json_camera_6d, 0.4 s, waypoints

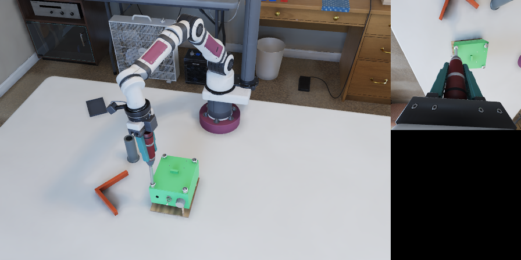R -134 66 1072, 12 77 63, 41 -62 67, 34. Camera 1787, -3 -73 -68
{"arm": {"position": [-0.134, 0.066, 1.072], "rotation": [-0.906, -0.179, 0.384, 0.408, -0.618, 0.672], "gripper": 0.034}}

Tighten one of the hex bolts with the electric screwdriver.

{"arm": {"position": [-0.134, 0.066, 1.073], "rotation": [-0.903, -0.169, 0.394, 0.408, -0.619, 0.671], "gripper": 0.024}}
